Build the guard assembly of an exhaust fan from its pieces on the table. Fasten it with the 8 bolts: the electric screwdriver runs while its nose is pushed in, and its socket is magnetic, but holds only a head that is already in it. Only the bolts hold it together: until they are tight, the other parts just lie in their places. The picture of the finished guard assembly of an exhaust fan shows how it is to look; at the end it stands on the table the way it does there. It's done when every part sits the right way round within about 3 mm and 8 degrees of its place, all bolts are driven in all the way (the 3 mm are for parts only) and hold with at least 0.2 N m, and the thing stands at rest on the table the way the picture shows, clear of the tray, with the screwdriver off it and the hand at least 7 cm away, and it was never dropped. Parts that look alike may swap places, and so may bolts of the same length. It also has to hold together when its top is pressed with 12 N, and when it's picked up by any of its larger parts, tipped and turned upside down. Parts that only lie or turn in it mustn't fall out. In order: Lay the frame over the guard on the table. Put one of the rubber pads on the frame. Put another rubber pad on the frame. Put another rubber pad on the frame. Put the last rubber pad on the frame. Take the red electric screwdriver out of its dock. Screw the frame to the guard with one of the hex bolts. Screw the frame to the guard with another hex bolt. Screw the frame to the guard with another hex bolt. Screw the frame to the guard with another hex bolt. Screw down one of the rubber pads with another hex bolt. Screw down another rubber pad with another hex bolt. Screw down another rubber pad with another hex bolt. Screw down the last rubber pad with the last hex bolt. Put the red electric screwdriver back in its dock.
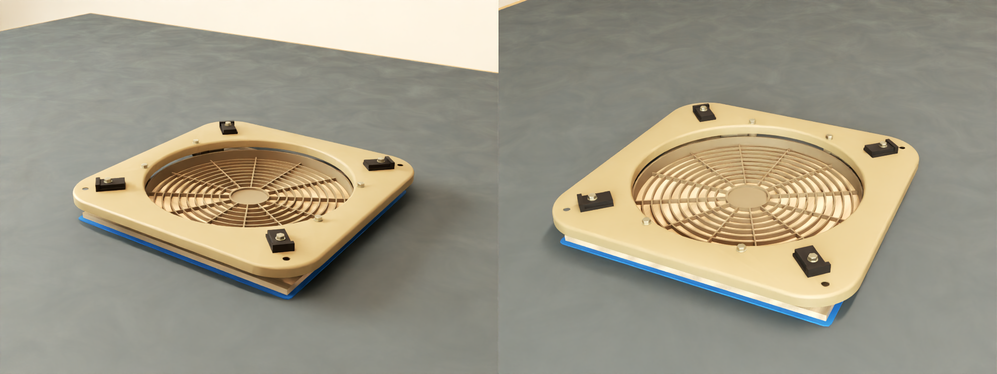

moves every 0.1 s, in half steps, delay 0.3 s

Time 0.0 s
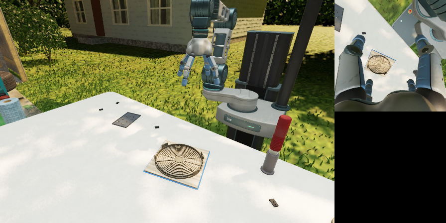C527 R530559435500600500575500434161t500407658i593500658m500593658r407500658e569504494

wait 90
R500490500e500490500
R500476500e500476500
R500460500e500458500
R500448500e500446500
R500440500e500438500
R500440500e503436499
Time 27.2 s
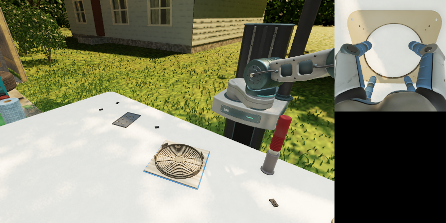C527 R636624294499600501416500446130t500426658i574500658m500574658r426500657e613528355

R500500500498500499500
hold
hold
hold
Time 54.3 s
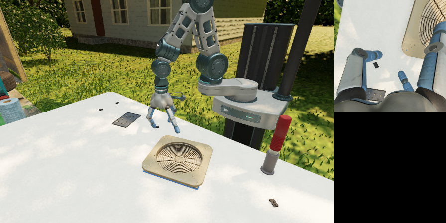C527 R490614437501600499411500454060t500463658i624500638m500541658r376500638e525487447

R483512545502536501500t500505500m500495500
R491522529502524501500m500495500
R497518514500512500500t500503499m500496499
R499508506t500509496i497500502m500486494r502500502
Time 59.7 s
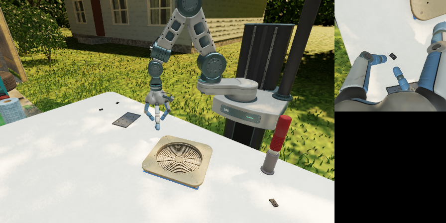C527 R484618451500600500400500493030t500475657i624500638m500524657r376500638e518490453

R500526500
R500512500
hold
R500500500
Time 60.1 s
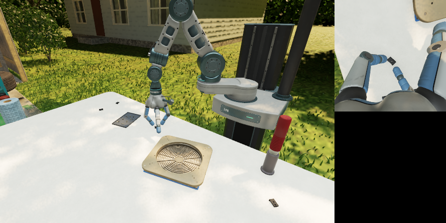C527 R484626450501600491401500488030t500475657i624500638m500524657r376500638e511494458

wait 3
R500502500
R500504500
R502506501
R502506501
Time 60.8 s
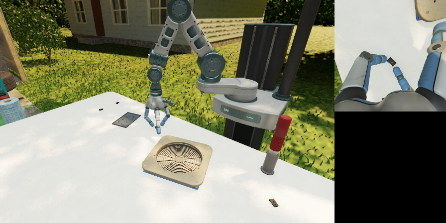C527 R484627450501600490401500488030t500475657i624500638m500524657r376500638e510495458

R500506500
R498506499
R500500500
Rm500501501
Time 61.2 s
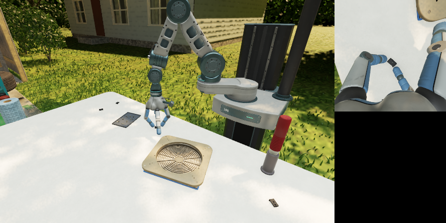C527 R484628451501600490401500488030t500475657i624500638m500524657r376500638e509495458

hold
hold
Rm500501500
hold
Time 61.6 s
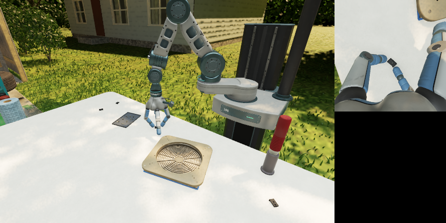C527 R484628451501600490401500488030t500475657i624500638m500524657r376500638e509495458

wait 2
Rm500501500
R501496498t500501500
Rt500504500m500496500
hold
Rt500504500
Rt500504500m500495500
Rt500504500m500496500
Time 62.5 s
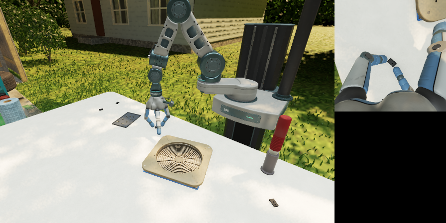C527 R484627450501600490401500488025t500478657i624500638m500522657r376500638e509495458

Rt500504500m500495500
Rt500504500m500495500
Rt500504500m500495500
Rt500505500m500501500
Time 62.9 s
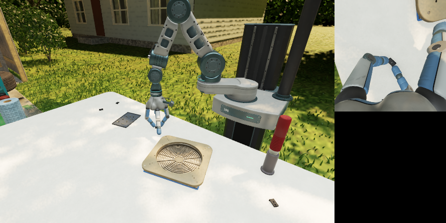C527 R484627450501600490401500488017t500482657i624500638m500518657r376500638e509495458

Rt500505500m500501500
Rt500505500
Rt500506500
Rt500506500
Rt500503498i500500501m500494497r500500501
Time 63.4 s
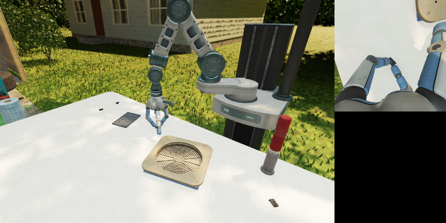C527 R484627450501600490401500488010t500488658i624500638m500517658r376500638e509495458

Rt500505495i497500503m500488494r502500502
Rt500506495i494500505m500488494r505500505
Ri493500506m500490495r507500506
Rt500508496i493500505m500489495r507500505
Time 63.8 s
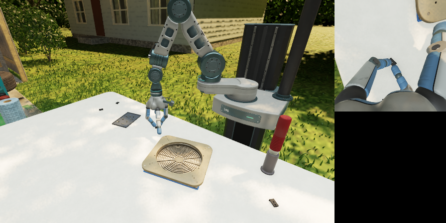C527 R484627450501600490401500488006t500491658i624500638m500516657r376500638e510495458

Ri493500505m500488494r507500505
Rt500509495i493500505m500486493r507500505
R500500500t500510494i493500505m500485492r507500505
R502496501t500511494i493500505m500484492r507500505
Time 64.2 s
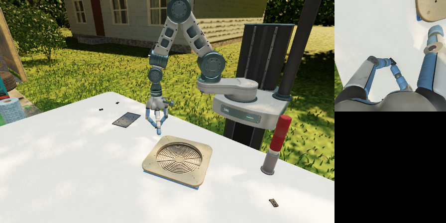C527 R484627450501600490401500488005t500490657i615500645m500514656r384500645e509495458

R501490503i493500504m500483491r507500505
R499486502t500511494i493500504r507500504
R497486501i492500504r507500504
R498488499i493500504r504500502
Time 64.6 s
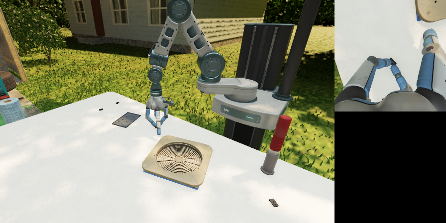C527 R484626451501600490401500488005t500490657i607500651m500514657r392500650e510494458

R499488497i494500503r505500502
Rr504500502
R500496500r504500502
hold
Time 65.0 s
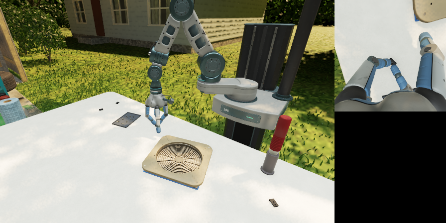C527 R484624451501600490401500488005t500490657i599500655m500514657r398500654e513493458

hold
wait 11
R500490500
R503470499
R501458480500498500500
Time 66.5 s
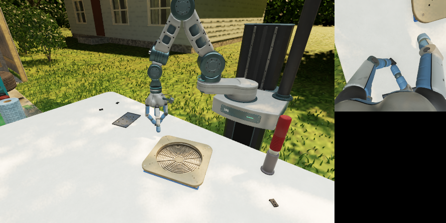C527 R484623451501600490401500488005t500490657i598500656m500514657r402500656e513492458

R498458449499494502500
R493472419499492502500
R493486406499490502500
R495496402499490502500
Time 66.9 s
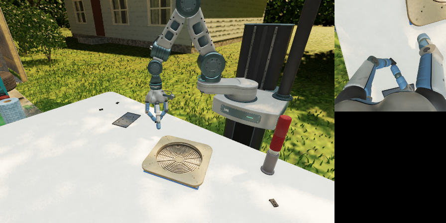C527 R484616446500600490401499487005t500490657i598500656m500514657r402500656e520489456

R499498404499490502500
R498498402499488502500
R497500399498488504500
R495502398498490504500
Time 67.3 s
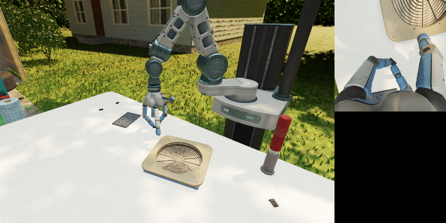C527 R483614426500599490402498480005t500490657i598500656m500514657r402500656e521489444

R495502398498490504500
R497502399498490504500
R501500401498488504500
R501500405499488502500
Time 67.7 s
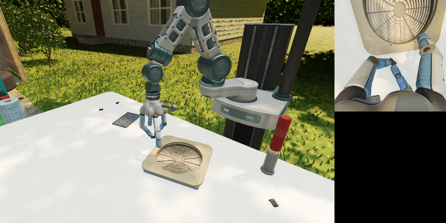C527 R482614405499599489404496472005t500490657i598500656m500514657r402500656e520491431

R497500412499490502500
R494504426498492504500
R494506443498494504500
R497510462499496502500
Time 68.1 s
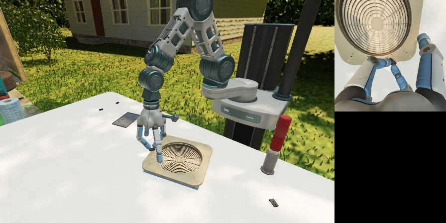C527 R482614387498599489406495465005t500491657i598500656m500514657r402500656e520493422

R500512479
R501512489
R500510496
R500506500
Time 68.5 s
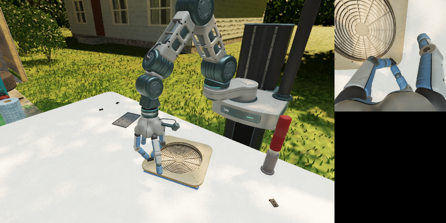C527 R481616376498599488408493462005t500491657i598500656m500514657r402500656e519496413

R499504502
hold
R500502500
hold
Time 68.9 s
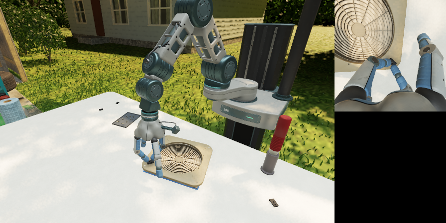C527 R481618376497599488408493462005t500491657i598500656m500514657r402500656e519497412

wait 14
R499502502
R499506502
R499508502501502503500
R500506500
R501504498500500500500
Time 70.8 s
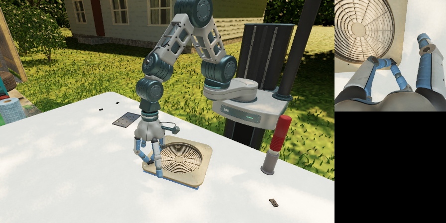C527 R481619376497599488408493462005t500491657i598500656m500514657r402500656e518497412

R499504497
R500502500
R504500500
R503502499
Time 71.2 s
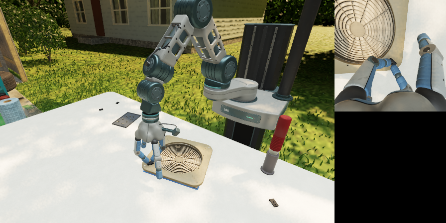C527 R481620376497599488408492462005t500490657i598500656m500514657r402500656e518498411

R499502497
hold
R499502502
R500502500
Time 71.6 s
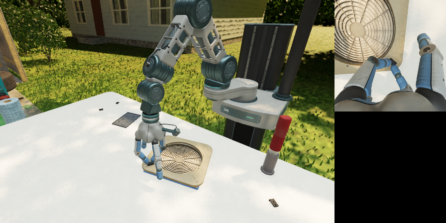C527 R482620376497599488408492462005t500491657i598500656m500515657r402500656e518498411

R501502498
hold
R498502499
R496502498501500498500
R496500498503500495500
R496500498503500495500
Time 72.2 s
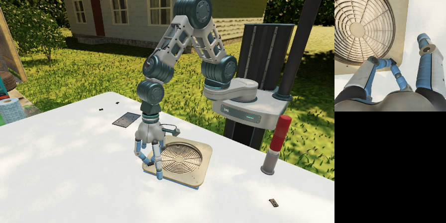C527 R482620376497599488408492462005t500491657i598500656m500515657r402500656e518498411

hold
hold
hold
hold
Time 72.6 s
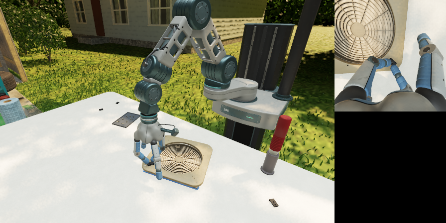C527 R481620376499599490408496462005t500491657i598500656m500514657r402500656e517499410

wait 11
Rt500510494i502500499m500484491r499500499
Rt500504497i511500494m500490495r489500494
Rt500497500i515500491m500498499r485500491
Rt500494501i520500487m500502501r480500487
Ri517500488r483500488
Rt500495501i513500490r487500490
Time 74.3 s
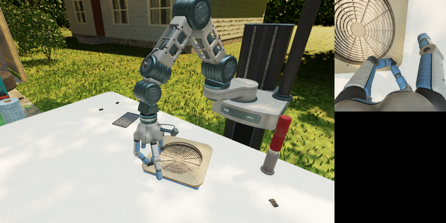C527 R481620376499599490408496462005t500490657i600500654m500514657r401500655e517499410

Rm500503501
Rt500499500m500503501
R500498500t500501500m500504501r498500498
R501494498
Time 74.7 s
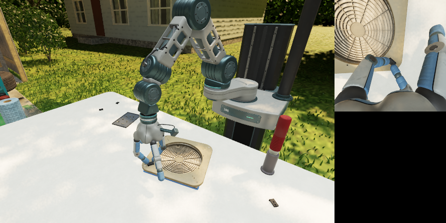C527 R481620376499599490408496462011t500484658i620500641m500514657r380500641e517499410

R501492498t500492500m500512501
R500490500m500509500
R500490500m500506500
hold
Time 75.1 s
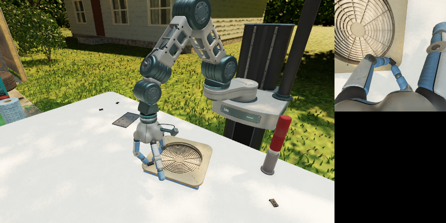C527 R481620376499599490408496462014t500484658i623500638m500517658r376500638e517499411

R500496500
hold
hold
hold
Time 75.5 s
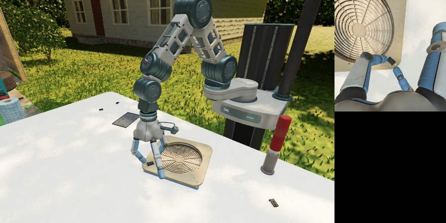C527 R481618375499599490408496462030t500476658i623500638m500525658r376500638e518498411

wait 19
R503496499
R512484495500496500500
R530476486500488500500
R557482478502478501500
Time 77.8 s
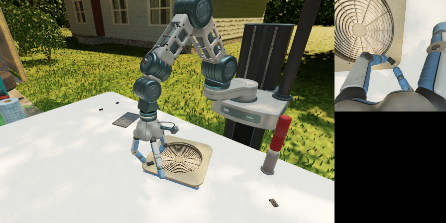C527 R481617375499599490407496462030t500476658i623500638m500525658r376500638e518498411

R578494469504472502500
R590498466504468502500
R593498466503466504500
R593498466504466502500
